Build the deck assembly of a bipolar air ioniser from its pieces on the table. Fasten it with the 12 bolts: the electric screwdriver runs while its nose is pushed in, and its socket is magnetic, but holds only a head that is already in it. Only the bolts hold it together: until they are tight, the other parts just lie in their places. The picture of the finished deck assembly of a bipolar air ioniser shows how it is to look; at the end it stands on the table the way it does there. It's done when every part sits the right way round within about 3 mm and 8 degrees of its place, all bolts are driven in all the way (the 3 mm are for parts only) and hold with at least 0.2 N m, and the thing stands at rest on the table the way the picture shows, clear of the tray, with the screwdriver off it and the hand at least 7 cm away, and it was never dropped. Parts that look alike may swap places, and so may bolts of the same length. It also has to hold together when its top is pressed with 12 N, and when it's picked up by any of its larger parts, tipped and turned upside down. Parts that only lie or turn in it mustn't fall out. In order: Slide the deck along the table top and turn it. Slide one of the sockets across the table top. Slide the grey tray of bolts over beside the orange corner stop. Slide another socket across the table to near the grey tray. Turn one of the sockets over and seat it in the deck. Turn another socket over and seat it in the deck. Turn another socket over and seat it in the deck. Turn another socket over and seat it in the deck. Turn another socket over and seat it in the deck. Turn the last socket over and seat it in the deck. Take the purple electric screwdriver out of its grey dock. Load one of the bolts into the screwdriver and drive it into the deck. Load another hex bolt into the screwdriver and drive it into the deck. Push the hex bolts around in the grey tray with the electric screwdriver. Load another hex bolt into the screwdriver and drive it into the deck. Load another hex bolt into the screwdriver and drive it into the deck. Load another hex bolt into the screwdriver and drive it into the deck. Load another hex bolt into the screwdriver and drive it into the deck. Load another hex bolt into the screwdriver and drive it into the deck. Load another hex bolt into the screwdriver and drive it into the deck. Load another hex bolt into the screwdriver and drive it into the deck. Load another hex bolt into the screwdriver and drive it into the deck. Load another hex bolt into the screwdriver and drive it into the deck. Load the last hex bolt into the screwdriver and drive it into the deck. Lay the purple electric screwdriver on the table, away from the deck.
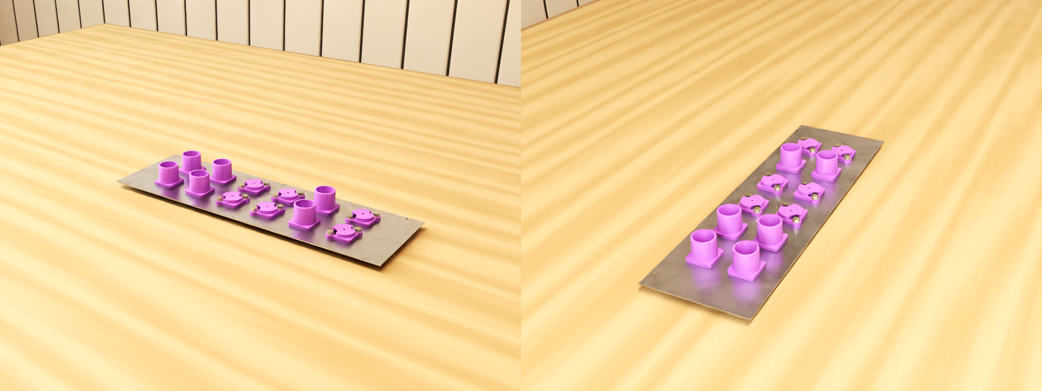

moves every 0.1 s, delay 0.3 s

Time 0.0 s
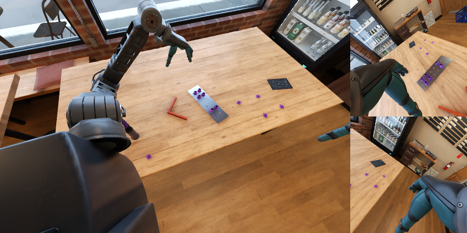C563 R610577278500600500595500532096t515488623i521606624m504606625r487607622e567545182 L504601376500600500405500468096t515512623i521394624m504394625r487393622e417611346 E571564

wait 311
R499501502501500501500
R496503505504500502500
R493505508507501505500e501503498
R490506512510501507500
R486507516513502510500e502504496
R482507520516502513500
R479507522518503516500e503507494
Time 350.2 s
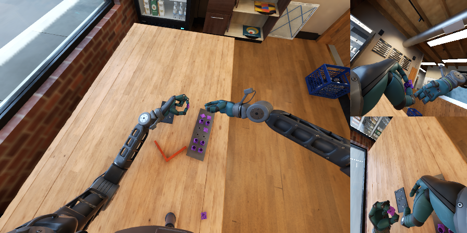C565 R535626323402518502514574566019t517523607i517571608m506543574r490540566e630577234 L519627325599510493488565425009t518470607i518437608m507455563r490457556e427647232 E507565

R480502500500501501500 L505500501499499492500
R489501500 L503500500499500495500
hold
L500500500500500500500
hold
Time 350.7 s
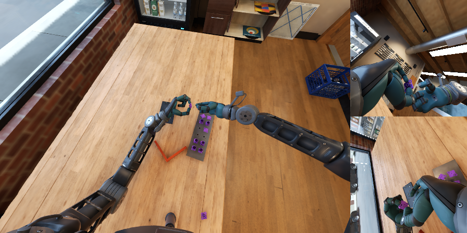C565 R523627324400507505509577564019t517523607i517571608m506543574r490540566e627579240 L521627325600493495500564423009t518470607i518437608m507455563r490457556e436648230 E507565

hold
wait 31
Lt500495497
R499500500500498501500
R494501502500493504500
R489501502501490507500t500501500i500499500
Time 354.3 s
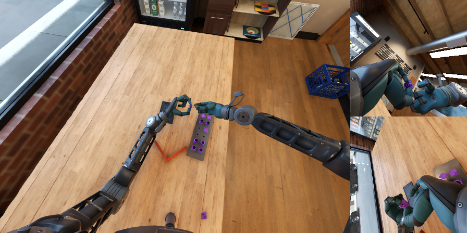C565 R523627324400507505509577564019t517523607i517571608m506543574r490540566e627579240 L522627325600493495500563423009t517470607i518437608m507455563r490457556e436648230 E507565

R486500500501492506500t500503499i500497499m500500499r500500498
R488499499t500503499m500500497r500500497
R494499500500499501500t500503499i500498499r500500497
R498500500i500498500m500500497r500500497
Rm500500497r500500497
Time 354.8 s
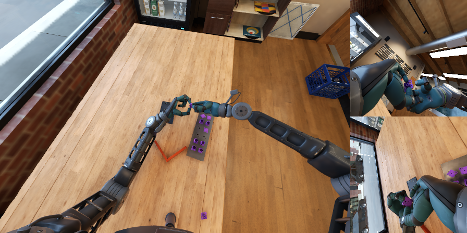C565 R518626324400499494495576565016t517525606i517568607m506543573r490541564e623588242 L521627325600493495500563423009t517470607i518437608m507455563r490457556e436648230 E507565

Rt500499501i500500501m500500504r500500504
Rt501503501i501496501
Rt501504501r500500504
Ri499500500
Rt500503500i499501499
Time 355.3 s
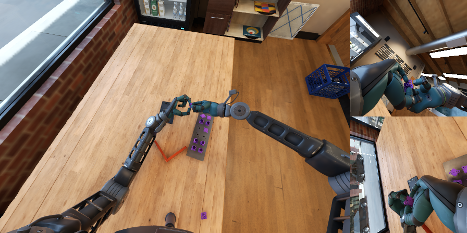C565 R517626324400499493495576564013t517527606i518566608m506543573r490540565e623588242 L522627325600493495500563423009t517470607i518437608m507455563r490457556e436648230 E507565

Rt499499499i500497499m500500499
Rt500499499i501494499m500500497r500500497
hold
Rt501501499m500500497r500500497
Rt500502499m500500497r500500497
